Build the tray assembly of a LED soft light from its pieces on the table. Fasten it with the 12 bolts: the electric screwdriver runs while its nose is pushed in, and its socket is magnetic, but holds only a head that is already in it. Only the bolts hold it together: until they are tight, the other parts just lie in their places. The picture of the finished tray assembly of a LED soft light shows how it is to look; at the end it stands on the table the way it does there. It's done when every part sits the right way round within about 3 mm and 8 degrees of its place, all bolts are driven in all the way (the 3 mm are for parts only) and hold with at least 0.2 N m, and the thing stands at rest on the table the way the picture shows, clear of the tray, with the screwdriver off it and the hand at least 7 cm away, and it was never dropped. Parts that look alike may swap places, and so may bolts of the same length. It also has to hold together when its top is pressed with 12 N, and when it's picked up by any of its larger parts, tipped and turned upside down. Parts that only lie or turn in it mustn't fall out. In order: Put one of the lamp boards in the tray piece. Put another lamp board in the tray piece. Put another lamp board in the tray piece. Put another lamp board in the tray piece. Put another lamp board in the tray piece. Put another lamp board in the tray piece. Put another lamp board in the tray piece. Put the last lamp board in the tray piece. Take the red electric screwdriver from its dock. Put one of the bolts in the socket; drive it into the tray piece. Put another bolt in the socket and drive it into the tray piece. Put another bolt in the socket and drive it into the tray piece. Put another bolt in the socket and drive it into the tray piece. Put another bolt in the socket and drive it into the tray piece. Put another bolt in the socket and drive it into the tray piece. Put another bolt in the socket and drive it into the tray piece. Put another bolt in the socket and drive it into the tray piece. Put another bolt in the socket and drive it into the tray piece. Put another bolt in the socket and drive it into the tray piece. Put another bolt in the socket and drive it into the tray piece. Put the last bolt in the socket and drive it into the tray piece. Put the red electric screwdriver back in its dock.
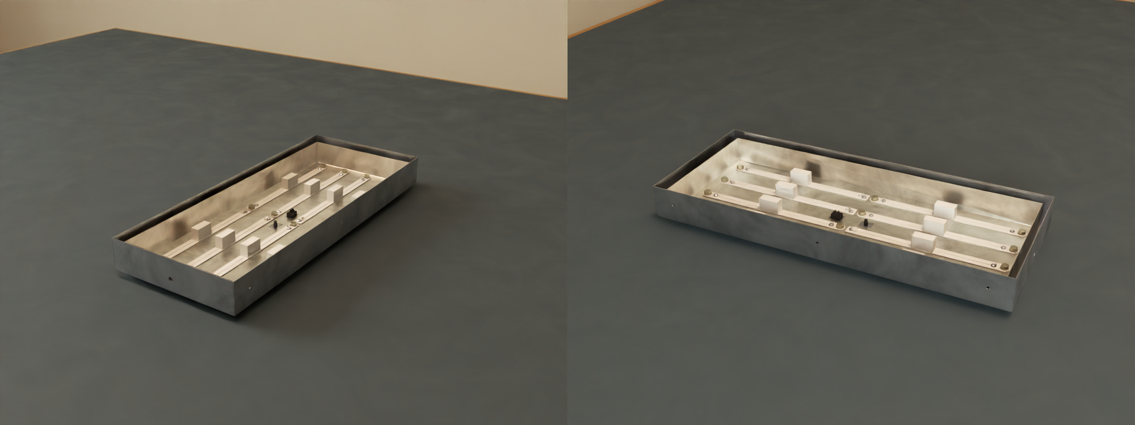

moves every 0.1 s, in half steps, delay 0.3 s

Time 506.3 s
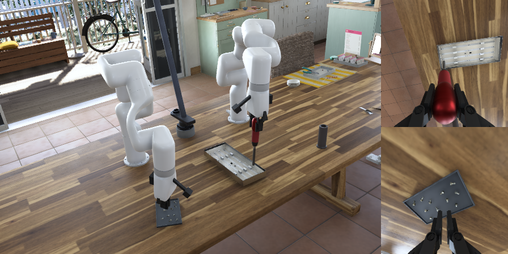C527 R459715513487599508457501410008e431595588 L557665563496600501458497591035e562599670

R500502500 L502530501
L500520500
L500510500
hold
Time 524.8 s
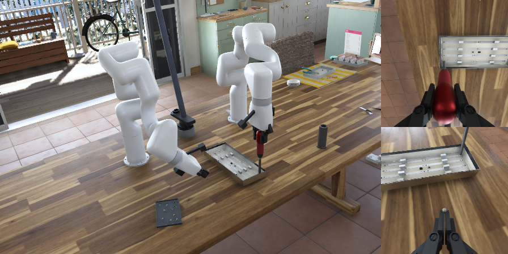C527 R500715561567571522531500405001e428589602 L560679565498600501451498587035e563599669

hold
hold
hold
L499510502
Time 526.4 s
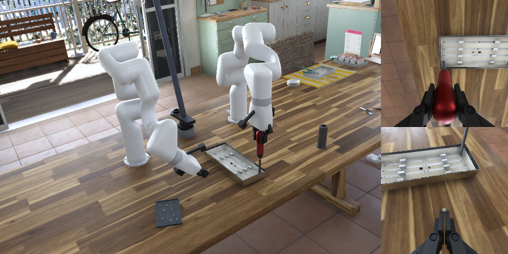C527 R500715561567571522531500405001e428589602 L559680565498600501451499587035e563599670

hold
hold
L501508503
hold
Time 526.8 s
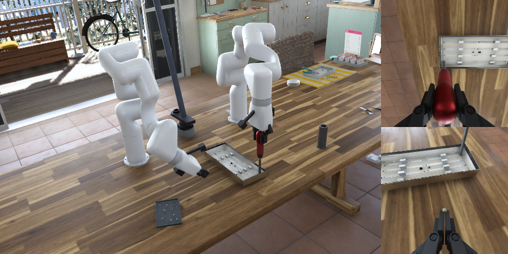C527 R500715561567571522531500405001e428589602 L559680565498600501451499587035e563599670

hold
hold
Le509504496
hold
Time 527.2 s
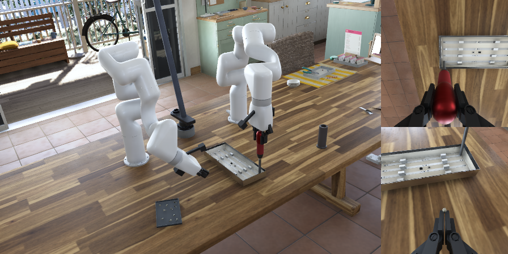C527 R500715561567571522531500405001e428589602 L560680565498600500451499587035e563599670

hold
hold
hold
hold
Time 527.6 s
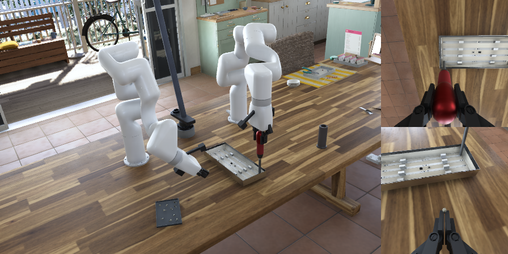C527 R500715561567571522531500405001e428589602 L560680565498600500451499587035e564599670

hold
hold
hold
hold
hold
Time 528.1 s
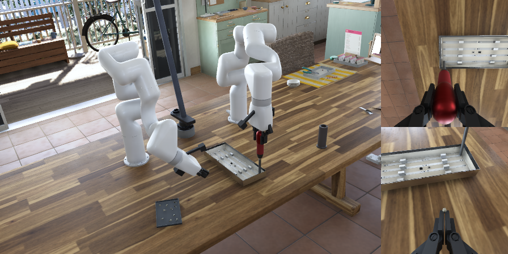C527 R500715561567571522531500405001e428589602 L560680565498600500451499587035e564599670

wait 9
L499506502
L501500503
L498498508498500499500
L492498514493500496500
L485500526487500490500
L478502536480500486500
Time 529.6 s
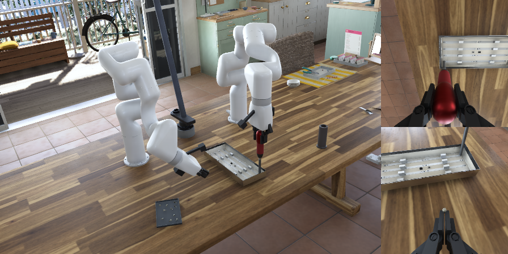C527 R500715561567571522531500405001e428589602 L559679565498600500451499587035e564599670

L474504547476500486500
L474508552474500485500
L474508547476500486500
L480508541480500486500
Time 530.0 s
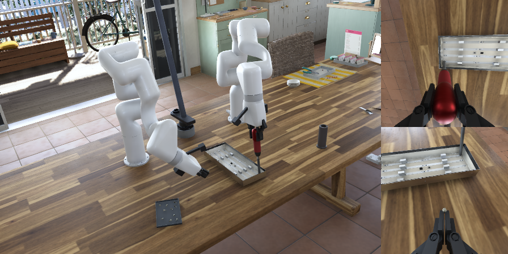C527 R500715561567571522531500405001e428590602 L555680573508598483452519586035e558591685

L486500527489500491500
L491494518
L490480513497500498500
L490464513
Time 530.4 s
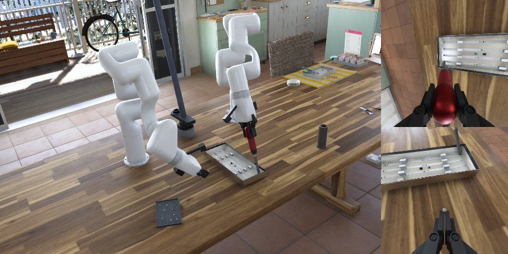C527 R500715561567571522531500405001e428589602 L551682581517593468455536581035e554588696

L490458513
L490458513
L494472510
L498486503
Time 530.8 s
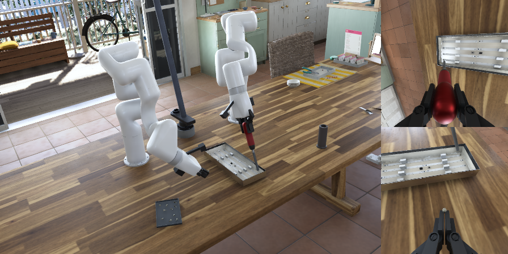C527 R500715561567571522531500405001e428589602 L549677584518592466455539581035e552587702

hold
hold
hold
hold
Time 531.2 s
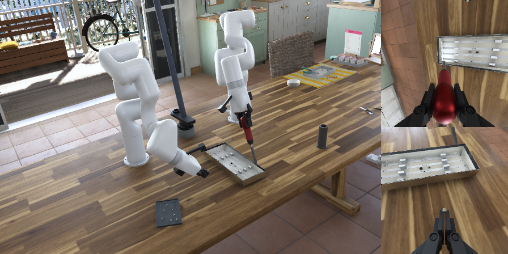C527 R500715561567571522531500405001e428589602 L548673586518592466455538581035e551587707

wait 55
L498496499
L495494497500496504500
L490490494501490510500
L483484490501486517500
L474476485503482525500
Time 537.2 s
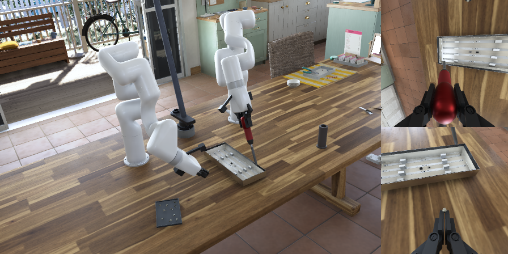C527 R500715561567571522531500405001e428589602 L547672585517592466454538580035e551587706

L467470480506478532500
L465470477511474537500
L460472474512464538500
L457474470514454539500
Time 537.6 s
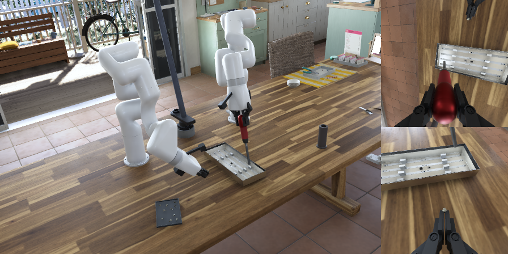C527 R500715561567571522531500405001e428589602 L542668582505596471437526574035e552587703

L452480467518442539500
L455484466522436537500
L452488467523440535500
L455494470522448530500
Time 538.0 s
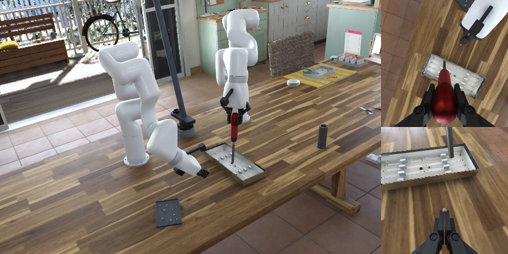C527 R500715561567571522531500405001e428589602 L533663576485597480413497549035e554588693

L463502476519462523500
L474508485511478516500
L486508492507488509500
L493508496502494504500
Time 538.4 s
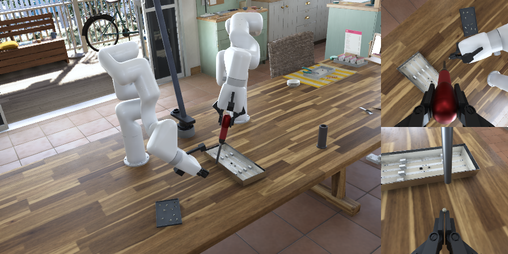C527 R500715561567571522531500405001e428589602 L523662570470595488405471510035e556592683

L497502498
hold
L500498500
hold
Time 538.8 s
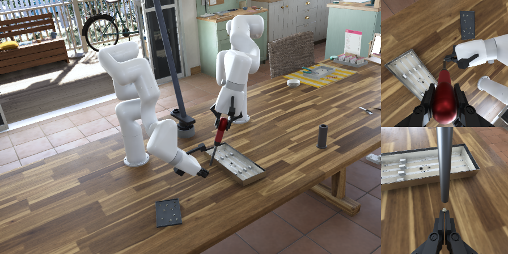C527 R500715561567571522531500405001e428589602 L521664568467594488406467503035e556593681

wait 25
R502496501
R507484500
R510476499
R508478498
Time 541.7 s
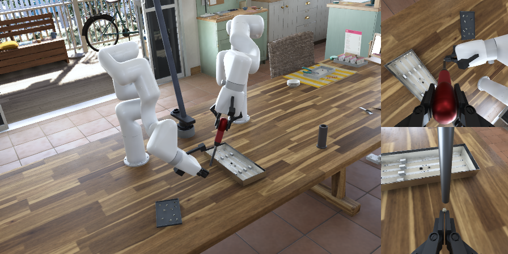C527 R500715561567571522531500405001e428589602 L521664568467594488405468503035e556592681

R504486500
R503488502
R503492502
R502496501
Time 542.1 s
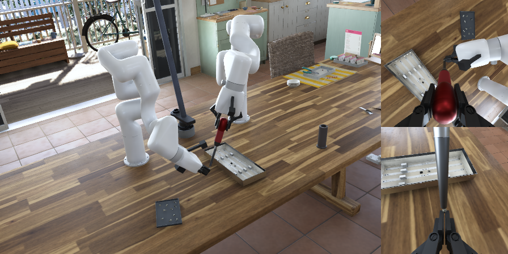C527 R501711561567571522531500405001e427589605 L521664568467594488405467503035e556593681

hold
R500496500
hold
hold
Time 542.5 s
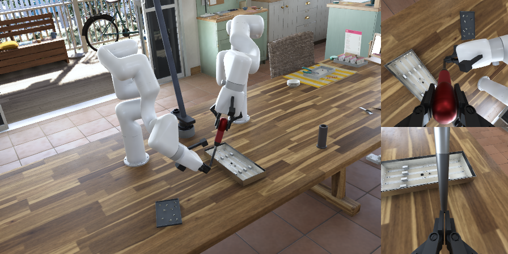C527 R502710561567571522531500405001e426588607 L521664568467594488405468503035e556593681

hold
hold
hold
hold
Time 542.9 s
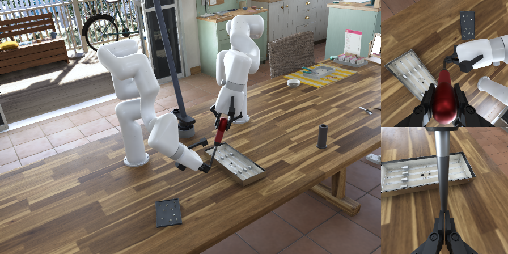C527 R502709561567571522531500405001e426588607 L521664568467594488405468503035e556592681

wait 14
L500498500503494502500
L498498499507482504500
L497500498513462505500
L498502499521438508500
L500504500527420509500
L500502500531412511500
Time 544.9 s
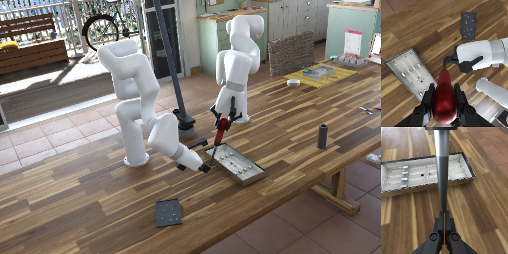C527 R502709561567571522531500405001e426588607 L521664568467594488406466492035e556593680

L500502500531414511500
L500502500531414511500
L500502500531414511500
L500500500531412511500
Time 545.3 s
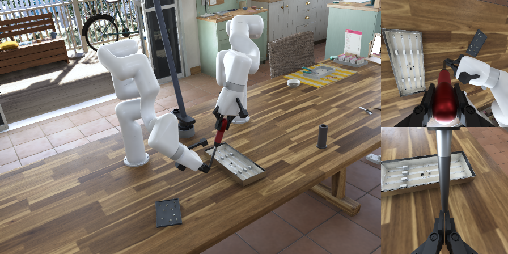C527 R502709561567571522531500405001e426588607 L521664568467594488432468435035e555593680

L499500502531414511500
L499500502531412511500
L500500500524432510500
L500500500513464505500
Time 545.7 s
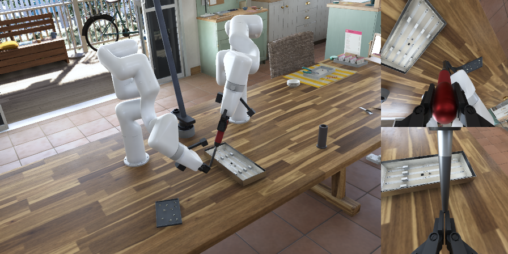C527 R502709561567571522531500405001e426588607 L522664568467594488490484402035e554593681

L500500500503490502500
hold
hold
hold
